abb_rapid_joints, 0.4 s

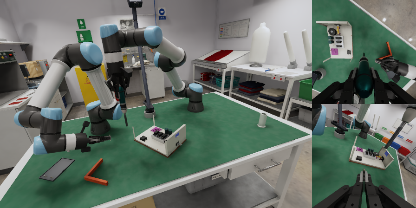R joints -33 16 113 64 56 -9, 446 -348 912, -33 88 -34, 81 45 38, 2. L joints 49 41 28 69 91 82, 447 -229 1146, 2 1 -100, 54 -84 0, 30. Camera 1167 -251 1360, -89 24 -38, 29 95 -8
T_ROB_R: MoveAbsJ [-32.8,16.3,112.5,63.5,55.8,-9.3], vmax, fine, tool0;
T_ROB_R: g_MoveTo 1.8;
T_ROB_L: MoveAbsJ [49.3,40.6,28.5,69.4,91.0,82.3], vmax, fine, tool0;
T_ROB_L: g_MoveTo 29.7;

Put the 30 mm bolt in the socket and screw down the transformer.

T_ROB_R: MoveAbsJ [-28.7,21.1,110.0,54.8,49.5,-0.5], vmax, fine, tool0;
T_ROB_R: g_MoveTo 0.0;
T_ROB_L: MoveAbsJ [49.3,40.3,29.1,69.9,91.0,82.2], vmax, fine, tool0;
T_ROB_L: g_MoveTo 19.9;
